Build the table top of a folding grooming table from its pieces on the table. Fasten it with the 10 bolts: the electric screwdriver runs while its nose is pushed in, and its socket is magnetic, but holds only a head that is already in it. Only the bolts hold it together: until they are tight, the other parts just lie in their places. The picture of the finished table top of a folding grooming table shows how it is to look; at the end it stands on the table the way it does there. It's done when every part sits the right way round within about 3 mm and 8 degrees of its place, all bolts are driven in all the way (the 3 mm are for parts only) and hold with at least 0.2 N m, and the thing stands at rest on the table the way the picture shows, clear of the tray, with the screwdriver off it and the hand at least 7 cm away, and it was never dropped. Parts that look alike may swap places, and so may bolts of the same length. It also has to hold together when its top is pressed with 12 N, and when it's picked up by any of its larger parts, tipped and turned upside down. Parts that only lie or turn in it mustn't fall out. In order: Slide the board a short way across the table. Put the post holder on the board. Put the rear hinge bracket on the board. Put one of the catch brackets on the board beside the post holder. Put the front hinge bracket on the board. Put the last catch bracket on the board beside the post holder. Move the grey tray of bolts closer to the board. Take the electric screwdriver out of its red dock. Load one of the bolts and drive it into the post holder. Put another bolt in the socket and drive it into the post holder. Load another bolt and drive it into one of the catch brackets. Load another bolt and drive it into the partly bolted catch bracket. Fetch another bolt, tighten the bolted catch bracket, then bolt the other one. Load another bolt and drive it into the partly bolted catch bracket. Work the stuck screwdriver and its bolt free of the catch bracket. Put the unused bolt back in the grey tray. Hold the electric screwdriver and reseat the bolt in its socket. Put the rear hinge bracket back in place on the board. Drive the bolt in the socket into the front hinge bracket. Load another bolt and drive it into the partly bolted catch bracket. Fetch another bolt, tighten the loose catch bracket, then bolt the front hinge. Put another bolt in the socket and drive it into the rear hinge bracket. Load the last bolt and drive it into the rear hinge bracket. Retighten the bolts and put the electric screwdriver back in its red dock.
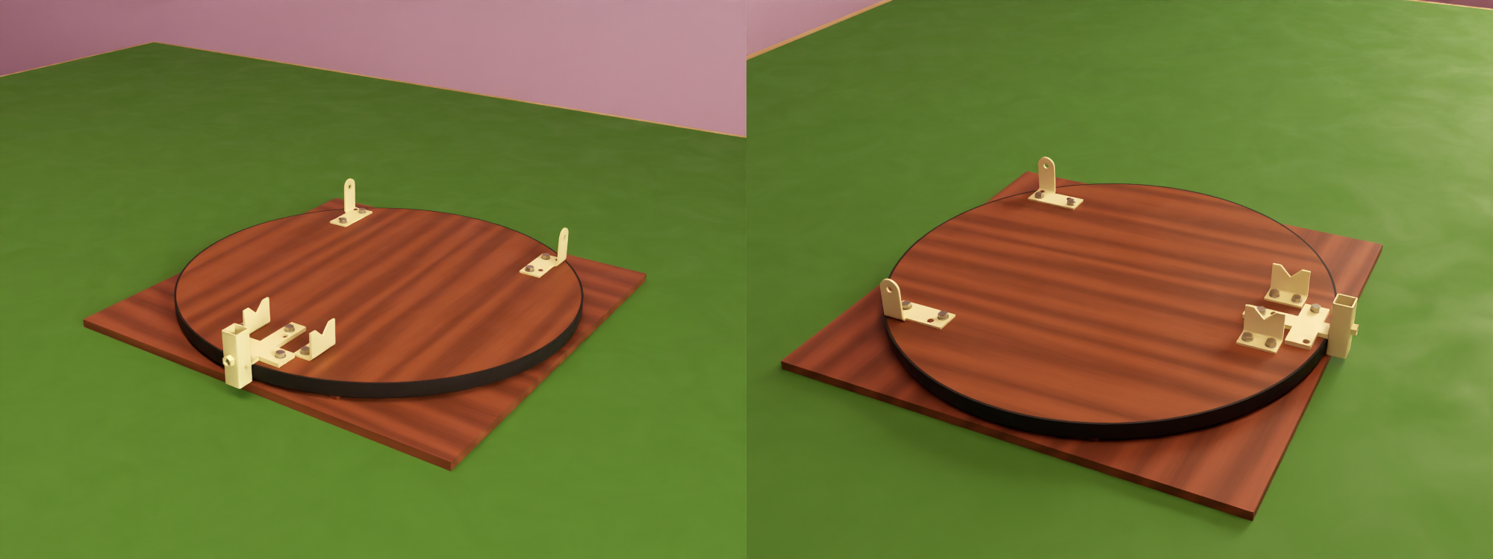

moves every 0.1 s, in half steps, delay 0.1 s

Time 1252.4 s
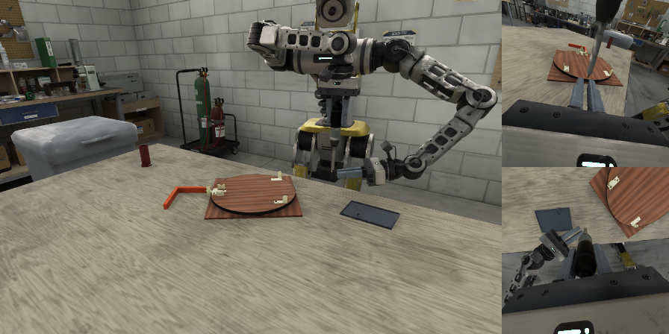C522 R561555470499600501413498549031e510493518 L566597468403515520520500598009e672547482

R434522548509500513500 L529506486482504489500
R424532555511500515500e450494524 L521510482470508482500
R421538558510500517500 L511514477460512475500
R421536558510500517500 L504516475453514470500
R422534557509500516500 L501520474452516468500
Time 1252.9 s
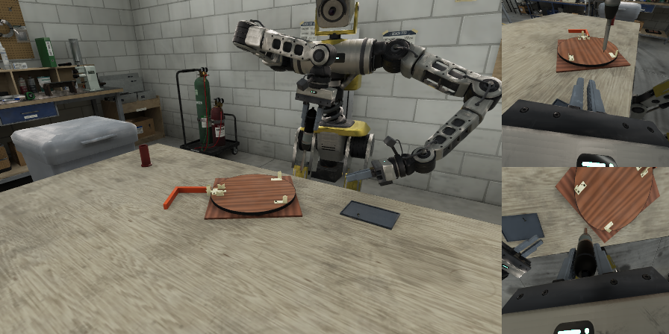C522 R542563484485599509414483549031e498492523 L571599463409535520529521593009e675540480

R427530553511500515500 L502522476454520467500
R439522545509500513500 L502522476455524469500
R456514532507500510500 L503520473456528467500e467460462
R474508519 L504518475458530466500
R489504508501500502500 L504518472460532465500
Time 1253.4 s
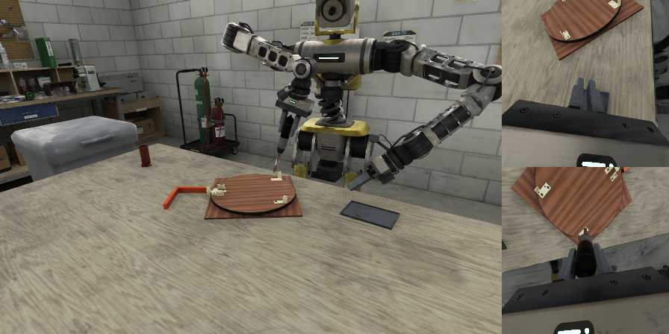C522 R526569495475595516417470547031e488493529 L572604457428567516556545569009e670531472

L507518472464536464505
R500498500 L506516471466538463500
L507518472467538465500
L507516472471540464500
L509516471476542463505e438482473
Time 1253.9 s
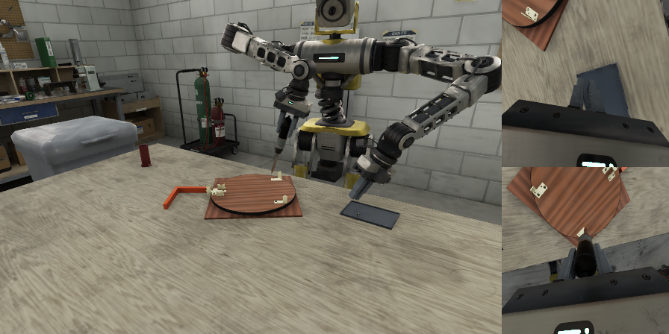C522 R525570496475595516417470547031e487493530 L573609450458590509587538531009e658524464

Re504494499 L507514472477542462505
L507512475480542463497
L505510476485540466500
L506510481489532471500
L502506486493524480500
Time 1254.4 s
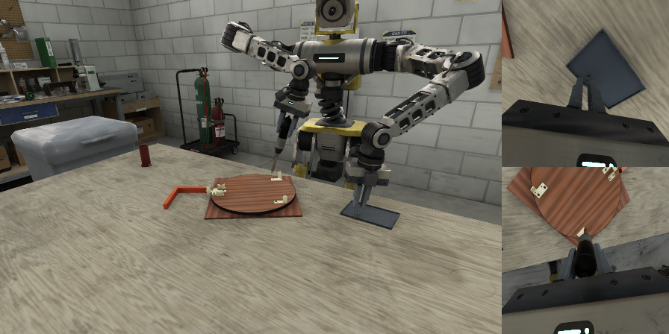C522 R525570496475595516417470547031e487492530 L575613443492600502599509490011e641520458

L501502492496514488500
L500500497498506494500
L500500500
hold
hold
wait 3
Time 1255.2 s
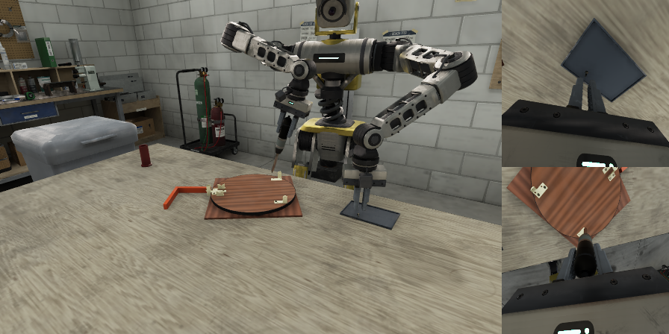C522 R525570496475595516417470547031e487492530 L575613441500600500598500481011e635520457

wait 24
R500500500 L501504502
R501506504 L501510504
R501514509 L500518510499498498500
R501520512 L501524512
R500524510 L504526512
R500524507 L503524508
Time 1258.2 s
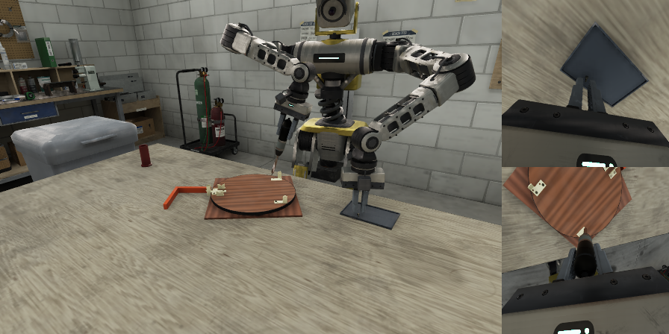C522 R526573497475595516417470547031e487493530 L575617443500600499598499481011e634522457

R502520503 L501516502500500500503
R502512499 L502508499
R502506499 L502504499500500500493
hold
R498500501498500497500
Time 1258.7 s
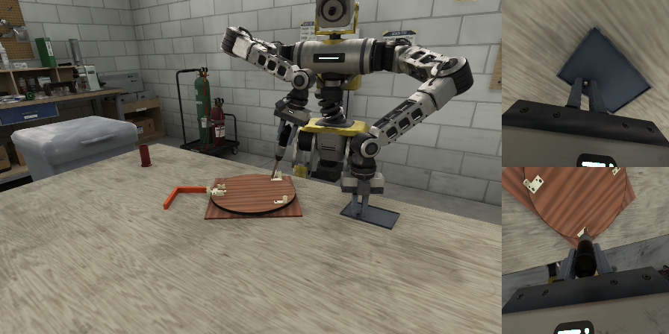C522 R526577498474595516417470547031e487496529 L576620444500600499598500481012e633524457

R489500505495500489500 L503500500
R481500511490500483500 L504498502
R471498518486500478500 L504494505499500498497
R468496521484500475500 L505490506
R468498521484500475500 L507494510
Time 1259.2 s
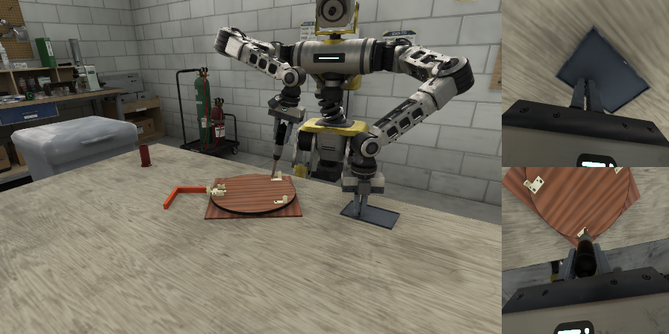C522 R522576500484598510415481548031e479496536 L576620444501600499598499481006e634523457

R473500517487500479500 L507500510500500500506
R481502511492500486500 L505506506
R490504507496500491500 L502508503501500502509
R495504504
L500502500500500500515
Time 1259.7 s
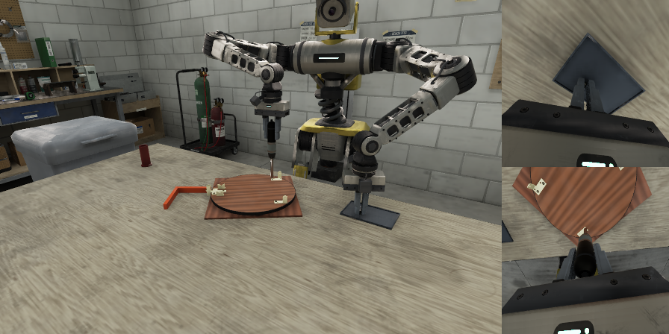C522 R516576504500600500413500550031e467498552 L578620446501600499598499481006e636523458

L500500500500500500503
hold
hold
hold
L499494498
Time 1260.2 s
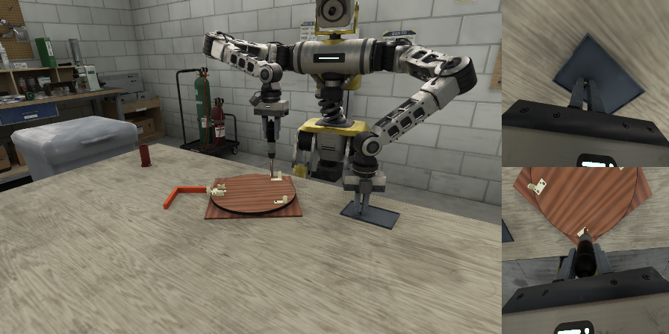C522 R516576504500600500413500550031e467498552 L578620446500600499598499481009e636523458

L499486496
L499476491
L498472487
L497474485
L499482488
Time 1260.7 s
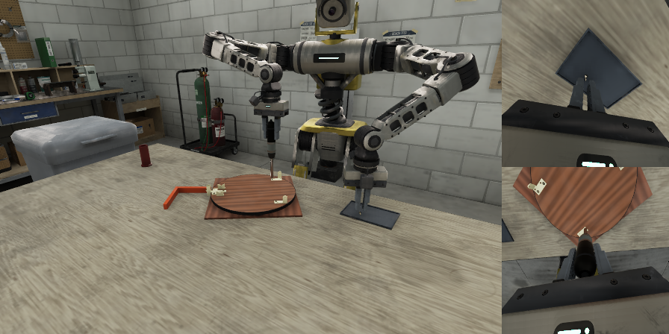C522 R516576504500600500413500550031e467498552 L578615444500600499598500481009e637521457

L500490493
hold
hold
hold
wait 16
L498506501500494500500
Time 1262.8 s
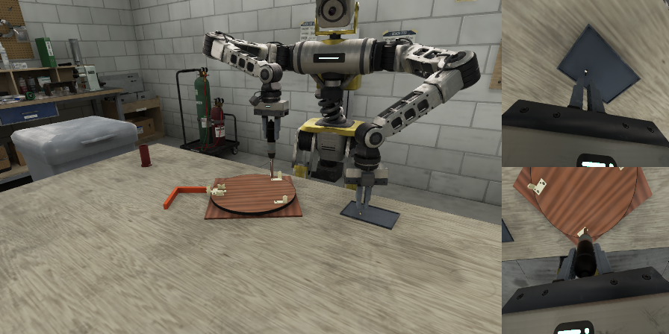C522 R516576504500600500413500550031e467498552 L578613443500600499598499481009e637520457

R500500500 L500514503500490500500
R500496500 L501522502500488500500
R498490501 L503528500500488500500
R500482500501500502500 L500526500500490500500
R503478498 L500522500500496500503
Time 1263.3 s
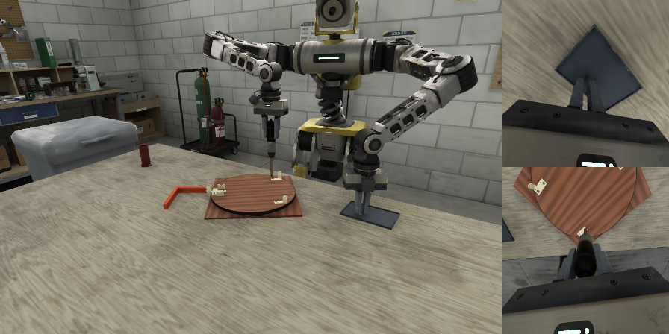C522 R515574505500600500413500550031e467497553 L578618443501600499600499491009e636522457

R515482489504500509500e525478470 L500514500500498500503
R523486481511500519500 L500508500500500500489e494500499
R533488471517500527500 L500506500
R540488466518500531500
R534492472513500525500
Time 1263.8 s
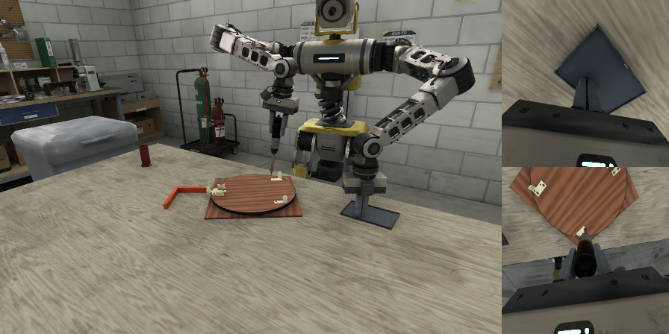C522 R521570500485598510415482549031e476492541 L577620443500600499600500492002e635524457

R524494482509500516500
R511498492505500506500
R505498496
hold
hold
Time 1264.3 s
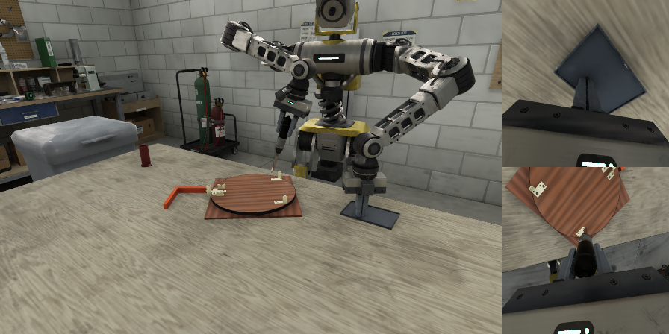C522 R525570497475595516417470547031e487491530 L577620443500600499600500492002e635524457

hold
R499498498501500502500
hold
R500500500
hold
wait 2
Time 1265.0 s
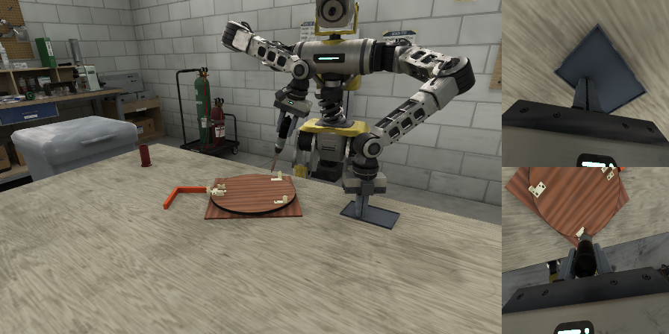C522 R525570497474595516417469547031e488491530 L577620443500600499600500492002e635524457

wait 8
R501502502 L504502499
R502508503 L504498499
R504518505 L502488499
R505524506 L499476498
R502524506 L497468502501496504500
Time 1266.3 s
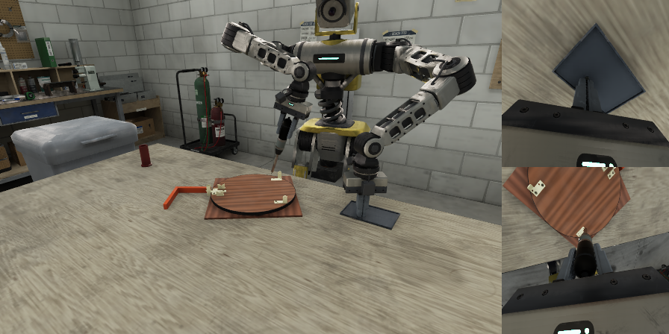C522 R526573497474595516417469547031e488493529 L578619443501600499600499492002e636522457

R501520504 L499468508503490510500
R501514502 L497472512506480518500
R503508500 L493476518510470527500
R503504500 L491482521515464534500
R503502500 L492488526518460539500
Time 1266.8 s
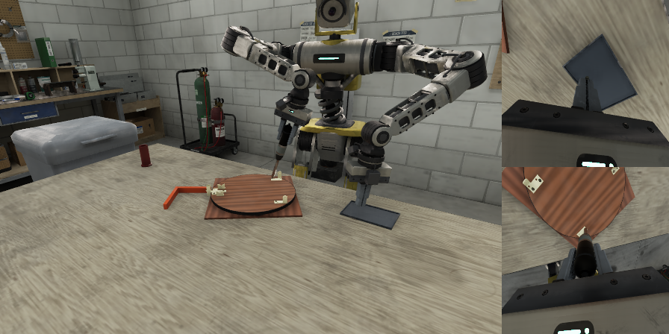C522 R526577498474595516417469547031e488495529 L577612446488599502599512506002e644520458

R502502499 L490488527522458541500
R500500497 L492486526524460540500
R500500497 L493486525527462537500
R500498497 L493484525530462538500
L492484526533464538500
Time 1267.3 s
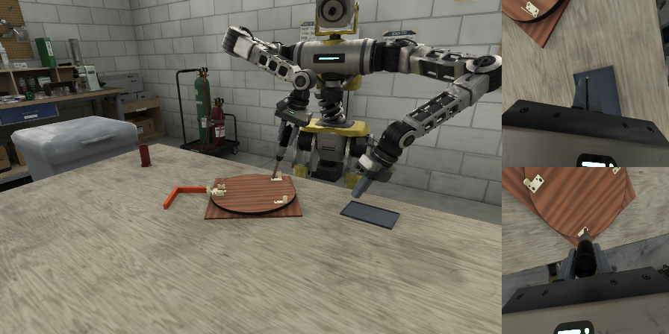C522 R526578498474595516417469547031e488496528 L574608452452587511580539546002e661524465

R500498500 L492484526537468537500
R494498505496500495500 L492484526539470536500
R487496509493500490500 L493484525540472535500
R476494515488500484500 L494482526543474535500
R470492520486500478500 L496482525546476536500
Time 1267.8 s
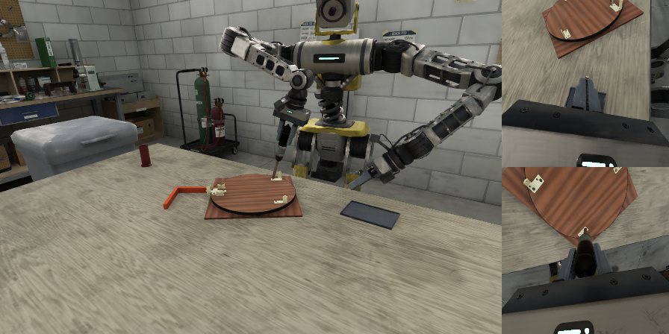C522 R525577499478596514416473548031e485495531 L572604459423561517547538579002e672532473

R465492520485500476500 L496480525548480535500
R468492521486500478500 L495480524548484535500
R475494516490500483500 L489482523542486531500
R483496510492500489500 L484484522536490526500e493530510
R489498505 L475488516526494518500
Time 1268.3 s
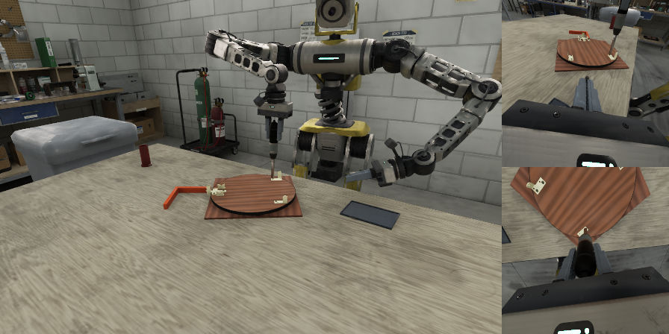C522 R517576504497600502413497550031e469497549 L571599465406526520524511597002e675542481

R495500504499500498500e496496508 L465490513514498509500
L468494511505498504500
L475498506
L487500502500500500500
hold
